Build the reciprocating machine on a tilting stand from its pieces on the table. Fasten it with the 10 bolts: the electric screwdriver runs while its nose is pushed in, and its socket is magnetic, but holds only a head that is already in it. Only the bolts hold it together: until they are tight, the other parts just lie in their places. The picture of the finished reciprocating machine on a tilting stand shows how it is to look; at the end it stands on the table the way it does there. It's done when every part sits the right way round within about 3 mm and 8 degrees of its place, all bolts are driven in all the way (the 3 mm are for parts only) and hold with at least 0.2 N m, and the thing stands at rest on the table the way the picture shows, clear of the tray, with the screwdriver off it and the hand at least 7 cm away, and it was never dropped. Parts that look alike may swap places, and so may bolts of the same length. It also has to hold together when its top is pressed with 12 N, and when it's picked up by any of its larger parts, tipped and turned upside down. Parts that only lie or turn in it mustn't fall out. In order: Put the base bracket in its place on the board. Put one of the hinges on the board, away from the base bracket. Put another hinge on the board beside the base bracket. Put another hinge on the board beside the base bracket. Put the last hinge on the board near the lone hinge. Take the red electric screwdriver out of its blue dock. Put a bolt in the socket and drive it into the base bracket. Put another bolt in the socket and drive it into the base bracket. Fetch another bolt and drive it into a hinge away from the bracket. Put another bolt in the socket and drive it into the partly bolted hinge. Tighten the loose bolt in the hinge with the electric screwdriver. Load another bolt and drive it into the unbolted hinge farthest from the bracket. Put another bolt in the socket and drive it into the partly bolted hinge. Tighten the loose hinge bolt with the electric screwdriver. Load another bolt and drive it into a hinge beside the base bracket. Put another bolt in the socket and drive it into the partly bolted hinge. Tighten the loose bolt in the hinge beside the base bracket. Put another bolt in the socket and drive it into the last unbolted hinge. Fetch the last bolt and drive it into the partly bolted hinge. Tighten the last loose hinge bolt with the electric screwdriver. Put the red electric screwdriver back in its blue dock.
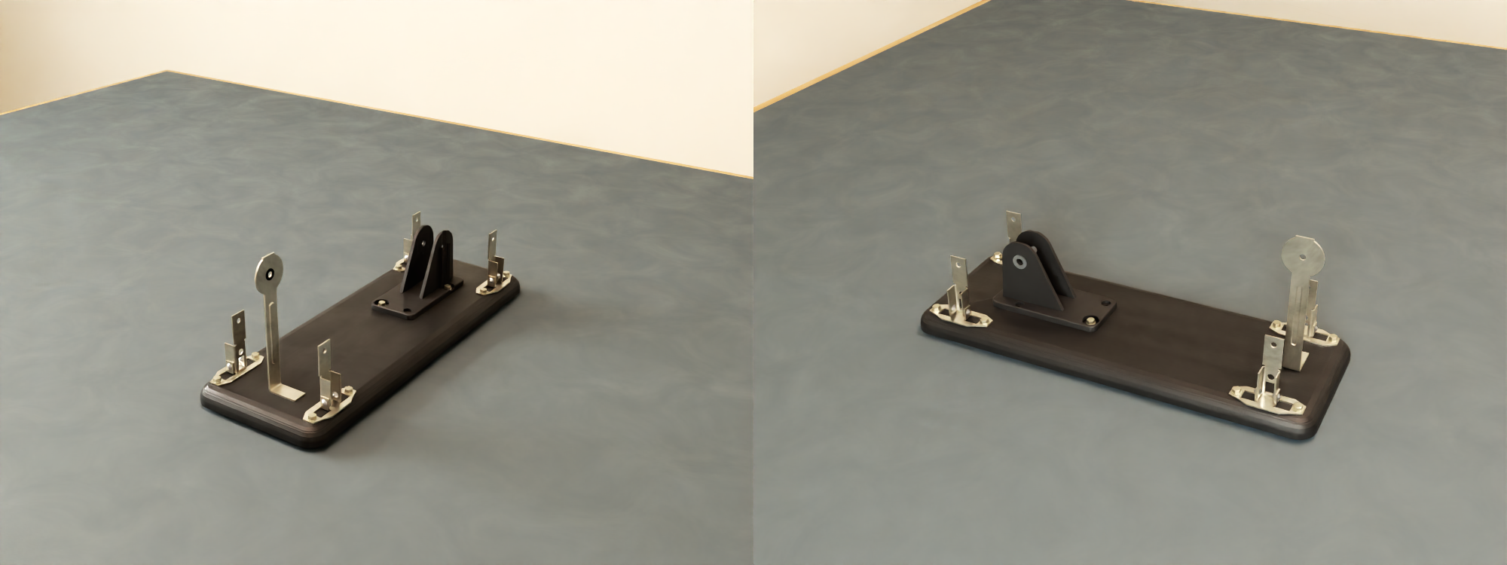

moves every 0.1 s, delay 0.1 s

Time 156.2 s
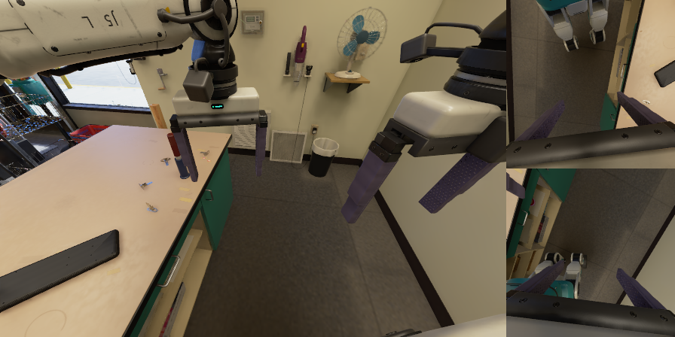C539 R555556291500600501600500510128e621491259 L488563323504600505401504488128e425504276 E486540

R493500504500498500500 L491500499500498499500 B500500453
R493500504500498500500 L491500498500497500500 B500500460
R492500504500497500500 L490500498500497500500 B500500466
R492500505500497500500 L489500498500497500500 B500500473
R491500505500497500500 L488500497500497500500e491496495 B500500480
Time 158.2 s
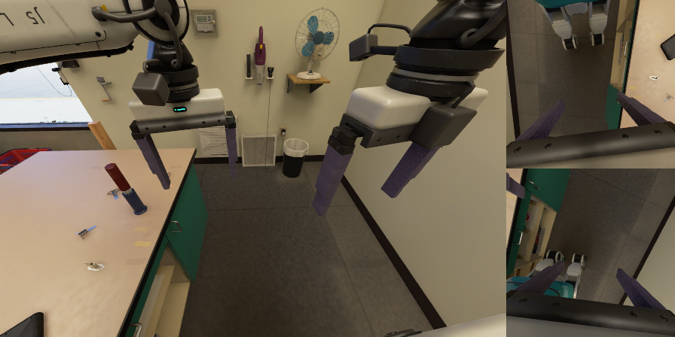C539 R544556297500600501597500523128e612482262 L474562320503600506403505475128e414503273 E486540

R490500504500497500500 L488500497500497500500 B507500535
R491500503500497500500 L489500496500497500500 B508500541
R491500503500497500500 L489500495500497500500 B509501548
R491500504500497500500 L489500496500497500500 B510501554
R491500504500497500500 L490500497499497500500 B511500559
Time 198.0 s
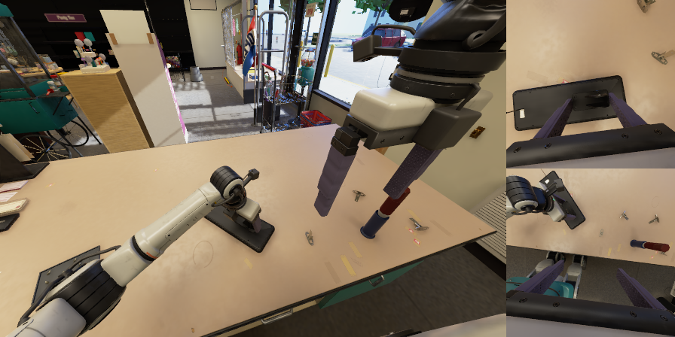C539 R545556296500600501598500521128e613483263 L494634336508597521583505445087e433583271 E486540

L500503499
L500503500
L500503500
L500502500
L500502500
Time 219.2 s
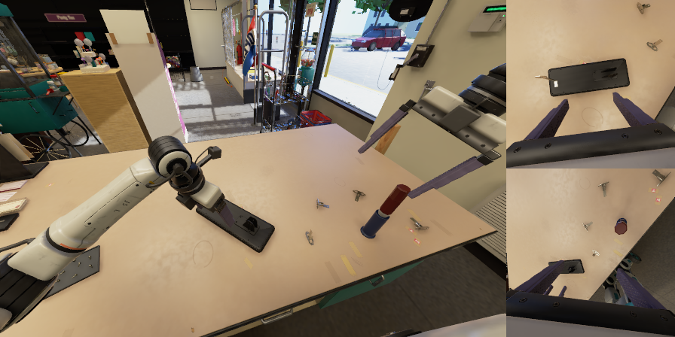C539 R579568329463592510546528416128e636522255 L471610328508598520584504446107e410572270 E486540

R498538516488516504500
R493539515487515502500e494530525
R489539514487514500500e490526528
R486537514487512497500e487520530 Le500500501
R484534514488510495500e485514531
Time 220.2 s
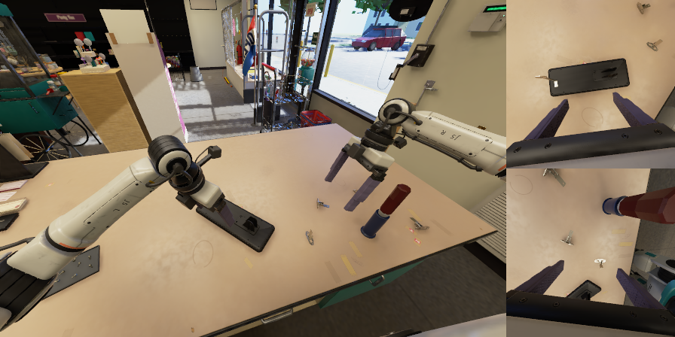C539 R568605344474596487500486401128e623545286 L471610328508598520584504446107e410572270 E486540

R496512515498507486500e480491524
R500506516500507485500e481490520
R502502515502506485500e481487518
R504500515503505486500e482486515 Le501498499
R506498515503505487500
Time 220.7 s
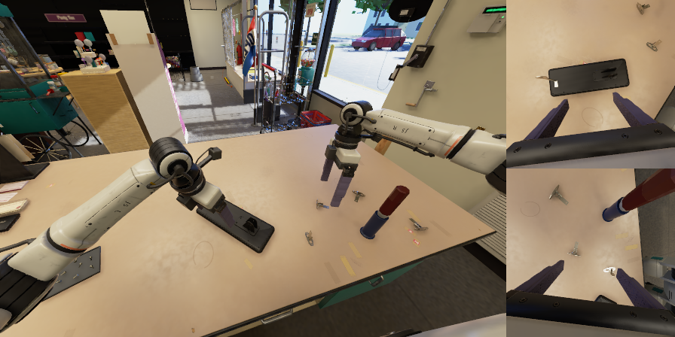C539 R567611353500599487484487402128e612541299 L471611328508598520584504446107e410573270 E486540

R507495515504505488500e485488511
R506493514504504490500 Le500500501
R506493512504504491500e489488507
R506495509503503492500 Le500503502
R504493508503502494500e493488503 L500499501
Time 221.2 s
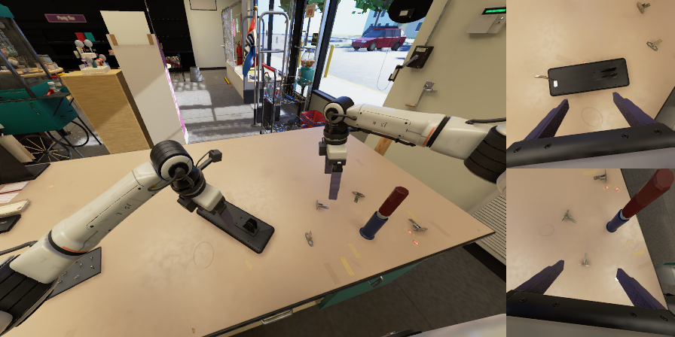C539 R571609360518598491474496404128e604536305 L471613328508598520584504446107e410573269 E486540

R504497504502501496500
R501496503
hold
hold
hold
hold
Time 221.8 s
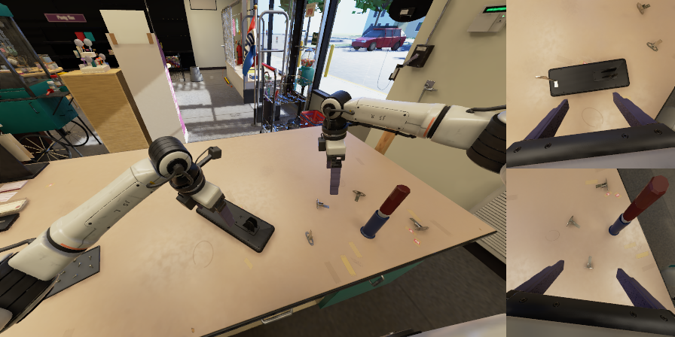C539 R572605362524597494472501404128e602531306 L471611328508598520584504446107e410572270 E486540

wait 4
R501507500500501500460
R501518500500501500460
R500530501500500500460
R499537501500500500500
R500539500500500500460
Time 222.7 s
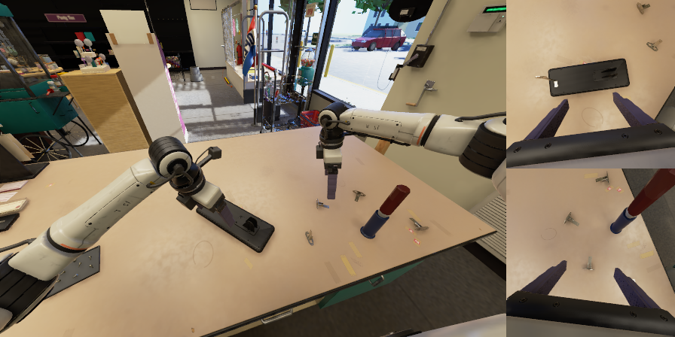C539 R573615363524597494471501404105e601534306 L471611328508598520584504446107e410572270 E486540

R501536499500500500460
R501530499501500500460
R502524500501500500473
R503519501
R502513500
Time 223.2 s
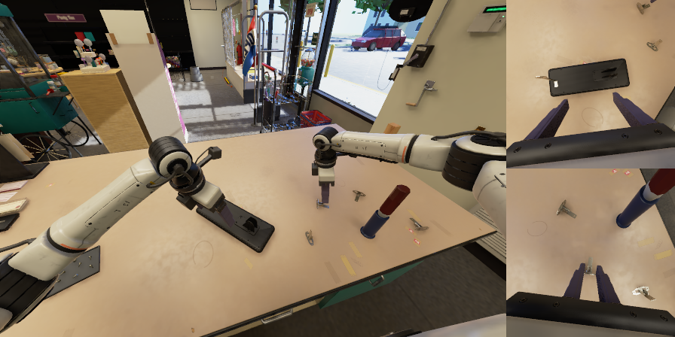C539 R573632362524597494471501404027e599542308 L471611328508598520584504446107e410572270 E486540

R500507500
R500503500
hold
hold
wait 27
R500503499
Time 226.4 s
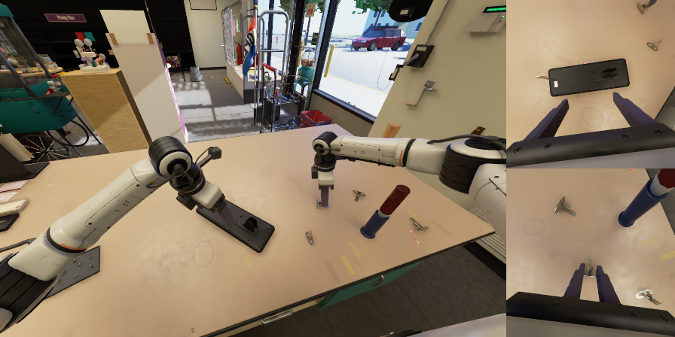C539 R574635362524597494471501404027e599544308 L471611328508598520584504446107e410572270 E486540

R501509498
R502512499
R502510501
R502508500
R501508500
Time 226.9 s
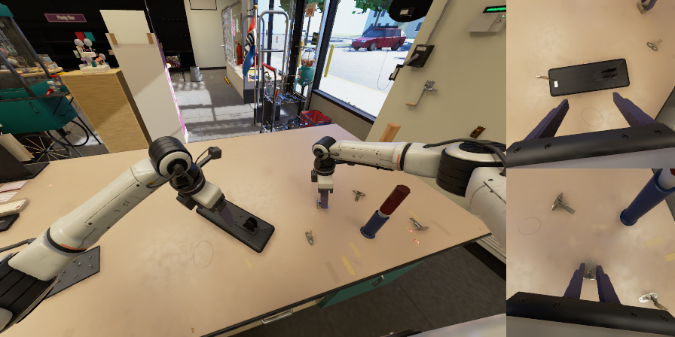C539 R574640362524597494471501404027e598545308 L471611328508598520584504446107e410572270 E486540

R501506500
hold
hold
R500500500500500501473
hold
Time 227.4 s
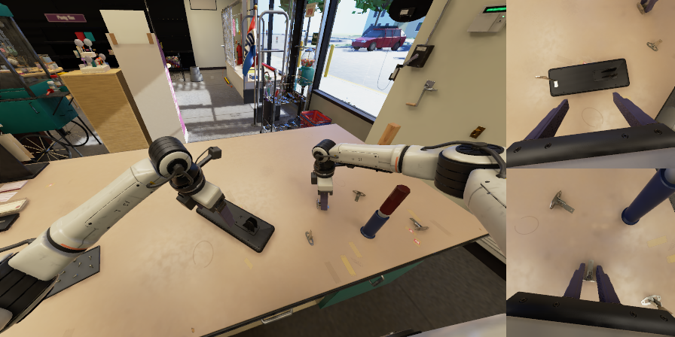C539 R575642362524597494471501404027e598547308 L471611328508598520584504446107e410572270 E486540

hold
hold
hold
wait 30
R499491499
R498478497500502500500
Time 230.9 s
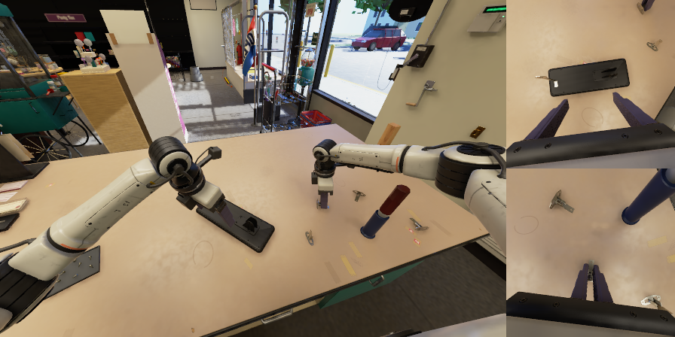C539 R575642362523597494471501404012e598547307 L471611328508598520584504446107e410572270 E486540

R493470491501511501500e509483497
R485470481502522502500 Le500499501
R478474472503531503500e515489491
R473479466503537504500
R472487463502539504500
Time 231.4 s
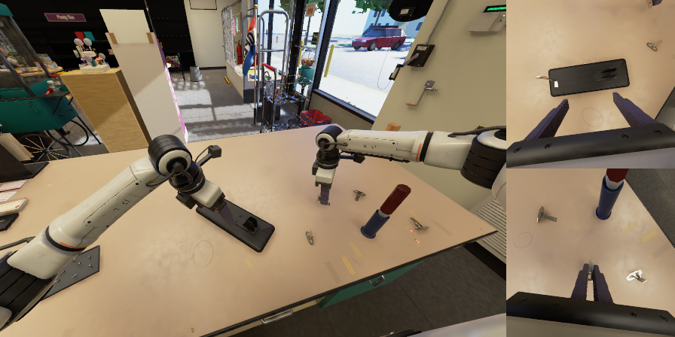C539 R568627354518598492444504417012e604538305 L471610328508598520584504446107e410572270 E486540

R471489465502540504500
R471493465500540503500
R470496465499540503500
R470499465498541503500
R469501465497540503500e504500496
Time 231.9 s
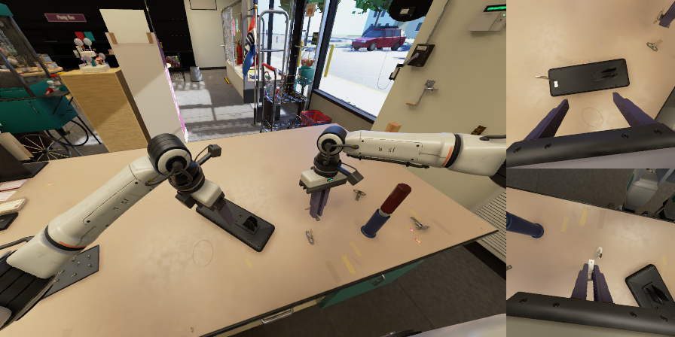C539 R553621334503599487402501480012e611537300 L471609328508598520584504446107e410572270 E486540

R470505464496540502500
R471510464495540502500
R473514466495538502500
R474517470494536501500
R481522478495526501500
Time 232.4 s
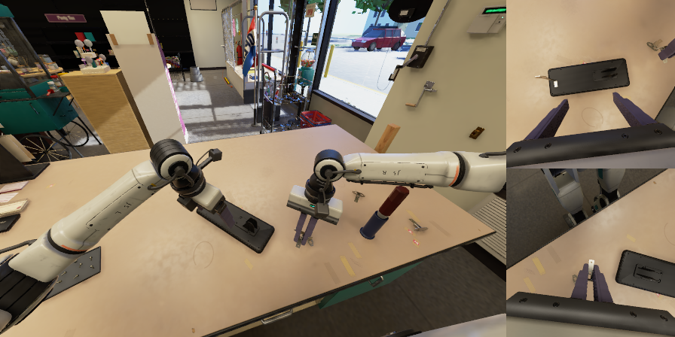C539 R538626316489598484412498547012e612542298 L471612328508598520584504446107e410573269 E486540

R491525489498513501500e497508502
R497523496499505501500
R499517499
R500510500
R500504500
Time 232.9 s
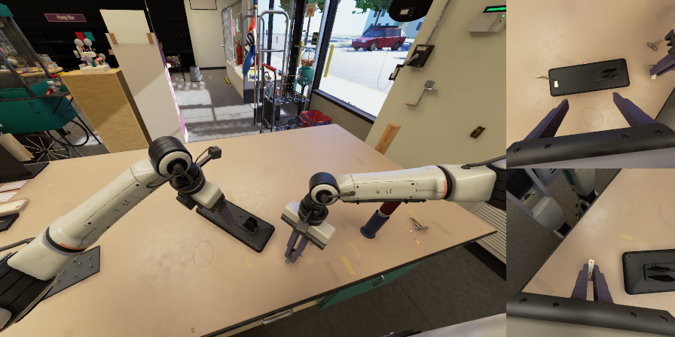C539 R531638308482597483432501573012e611546299 L471610328508598520584504446107e410572270 E486540

hold
hold
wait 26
R500501500
R500505501501501499500
R501507501
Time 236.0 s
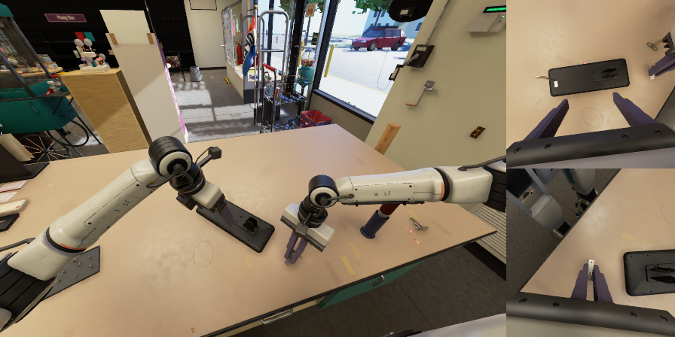C539 R531639308482597483431500573012e610547299 L471611328508598520584504446107e410572270 E486540

R501506501
R500504501
R499504500
R499503500
hold
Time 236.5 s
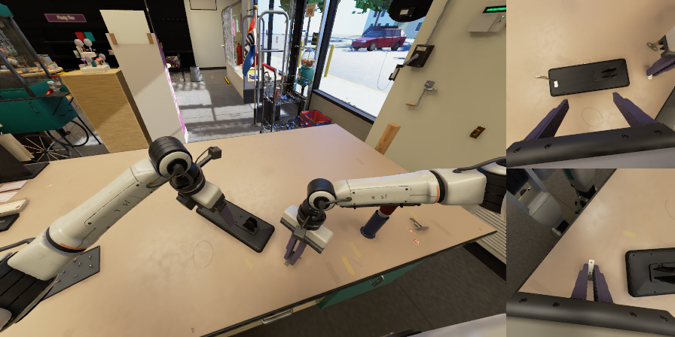C539 R531642308483597484432500573012e610548300 L471611328508598520584504446107e410572270 E486540

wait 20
R500503500500500500516
hold
hold
hold
hold
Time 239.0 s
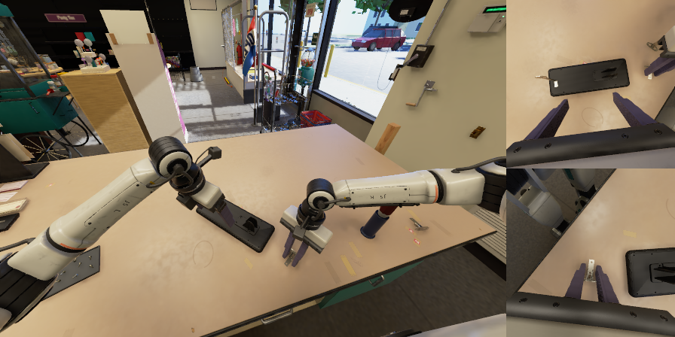C539 R531642308483597484432501573028e609548300 L471611328508598520584504446107e410572270 E486540

hold
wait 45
R500496500
R500485501
R507476503
R522475504502500499500
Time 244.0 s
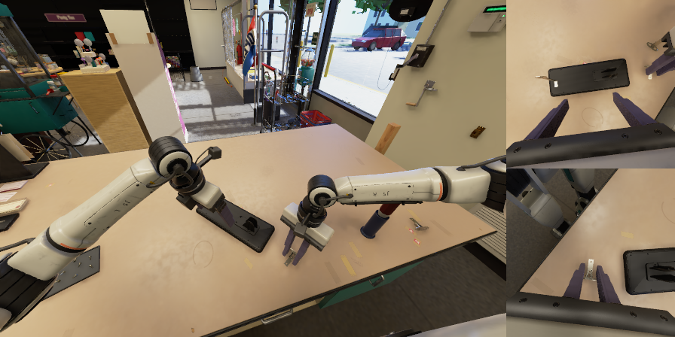C539 R531638309483597484432500573028e610547300 L471611328508598520584504446107e410572270 E486540

R534478505503500497500
R542483506503500496500
R545486505503500496500
R545487504503500496500
R543487504503500496500
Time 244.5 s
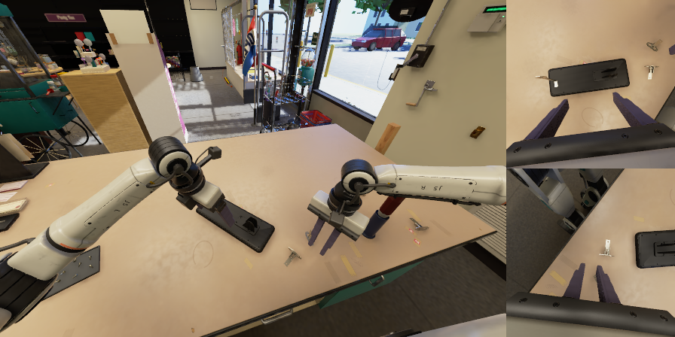C539 R550628311488599489432500574028e623541287 L471611328508598520584504446107e410572270 E486540

R540488505503500496500
R536489504503499496500
R529490503502499497500
R522492502502500498500
R516495501
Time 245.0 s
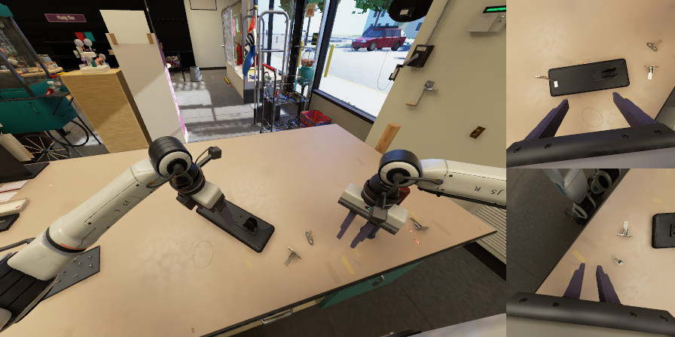C539 R572621314494600495432499573028e633538271 L471611328508598520584504446107e410572270 E486540

R510497501
R504498501500500499500
hold
hold
hold
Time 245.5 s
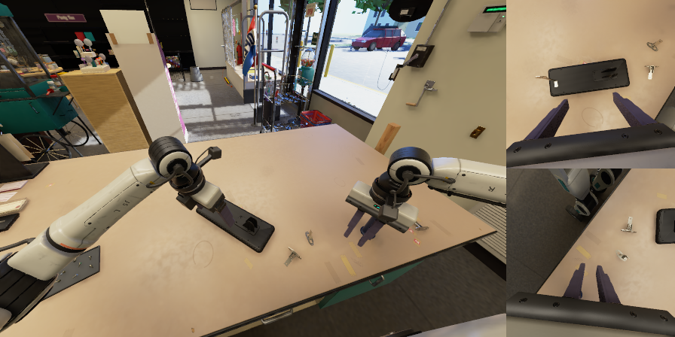C539 R576619314495600496432500573028e634538267 L471611328508598520584504446107e410572270 E486540

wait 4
L501500500
L508497502502500500500
L521493505507500500500e505492507
L536488506511501498500e506485511
L549484504513502496500e509481514
L559483499515503494500e512477516
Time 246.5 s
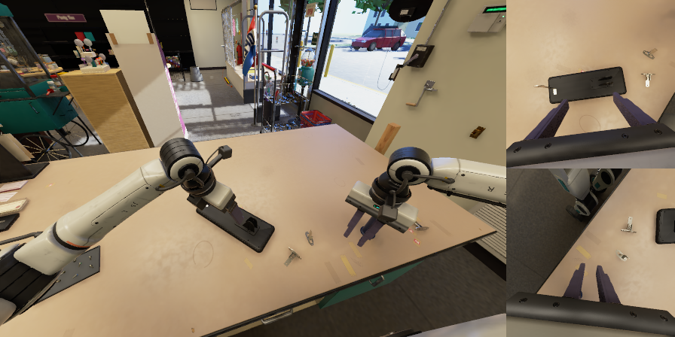C539 R576619314496600496432500573028e634538267 L480608330509595529584509446107e412569273 E486540

L565485490515505492500e513473516
L565490479513507490500e513471515
L560496469509509490500e513471513
L551502463505510490500e512473511
Re500500500 L539507463502509492500e510475508
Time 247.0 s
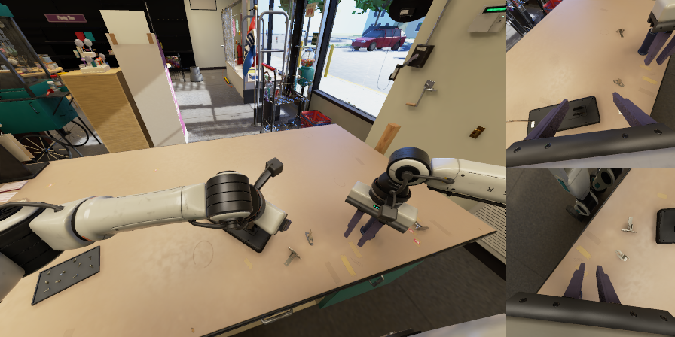C539 R576620314496600496432500573028e634538268 L515602322526583550579511440107e420554281 E486540

R500500500 L526509467500507494500e509480505
L515508475499506496500e505486503
L507506486
hold
hold
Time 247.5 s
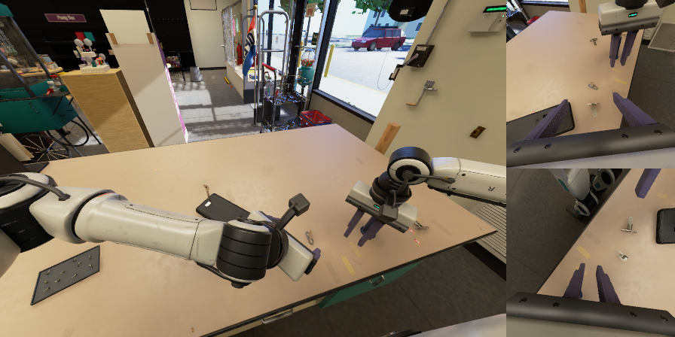C539 R576619314496600496432500573028e634538267 L528605308540579547572505431107e425544284 E486540

hold
L500500500
hold
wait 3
L500505500500500500460e500499500
L500516500500500500460
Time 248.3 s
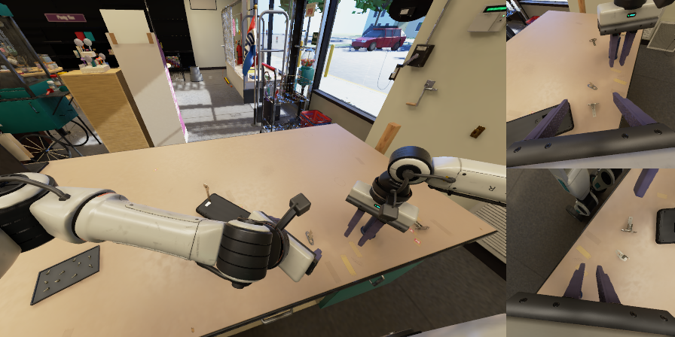C539 R576619314496600496432500573028e634538267 L528605307540579547572504431107e425544284 E486540

L500526500500500500460
L499535500
L499538501
L500536500e500521495
L500532500500500500460
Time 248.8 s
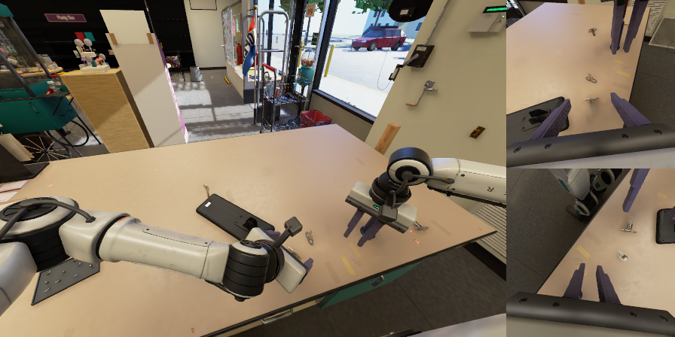C539 R576620314496600496432500573028e634538267 L528621308540579547572504431097e425554283 E486540

L503526502500501500460
L504519504500501500460
L503513504500500500500
L502509502
hold
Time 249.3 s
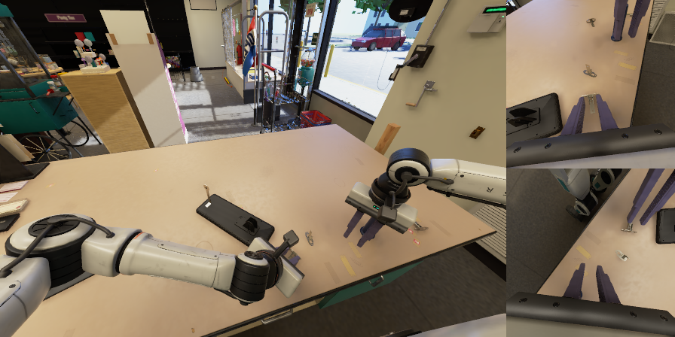C539 R576620314496600496432500573028e634538268 L530635309540579546572504430027e427563281 E486540

hold
L500500500
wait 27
L500501501
L501505502
L503509503
L503509503e505503501
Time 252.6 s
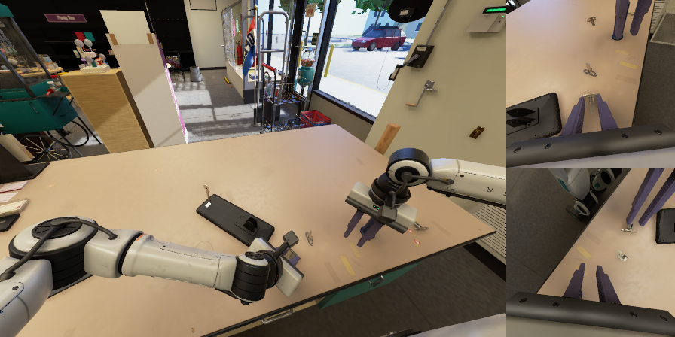C539 R576620314496600496432500573028e634538268 L530637310540579546572504431027e428564280 E486540

L503508502
L502507502
L502506501
L501504500
hold
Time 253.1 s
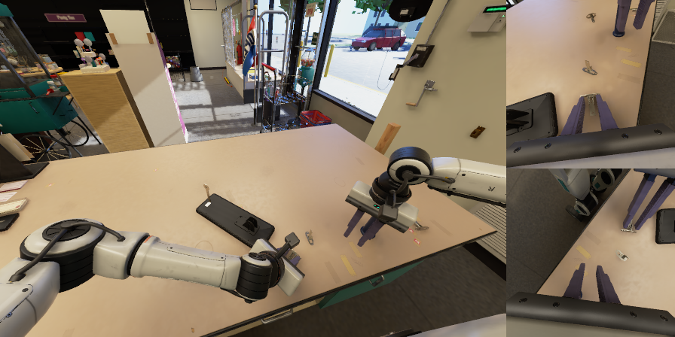C539 R576619314495600496432500573028e634538267 L531640311540579546572504431027e430565280 E486540

hold
L500500501500500500472
hold
L500499500
hold
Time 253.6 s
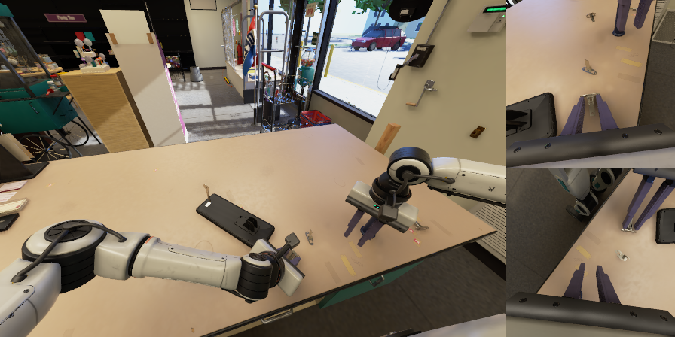C539 R576619314496600496432500573028e634538267 L531641311540579546572504430027e430566280 E486540

hold
hold
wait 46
L500494500
L500484500
L500475499e498484505
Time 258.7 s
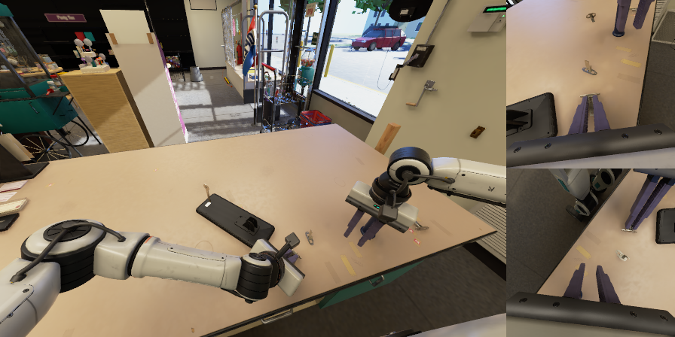C539 R576619314496600496432500573028e634538267 L531640311540579546572504430011e430565280 E486540

L501468498
L501466499
L499468500e498479506
L499472501
L499476500
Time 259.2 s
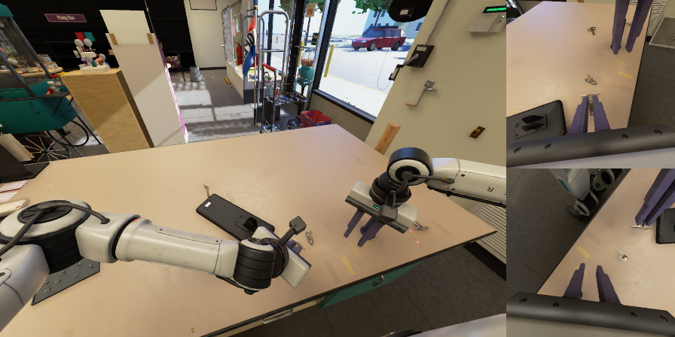C539 R576620314496600496432500573028e634538267 L531625310540579546572504431011e428555284 E486540

L500481500
L501487500
L501493500
L500497500
hold
